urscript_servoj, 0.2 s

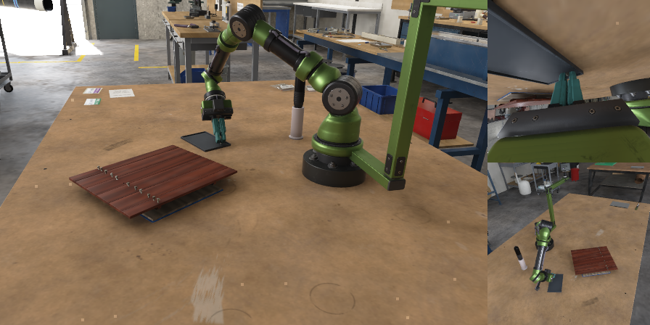R joints 37 55 -30 86 5 109 151, 261 -269 22, -1 67 -74, -100 -2 0, 6. Camera 472 911 459, -22 -89 -40, -97 23 2
servoj([0.6529, 0.9649, -0.5316, 1.4982, 0.0798, 1.9100, 2.6391])
rq_move(239)

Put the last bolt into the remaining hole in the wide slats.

servoj([0.5874, 0.9064, -0.5341, 1.5016, 0.0185, 1.9102, 2.6307])
rq_move(255)
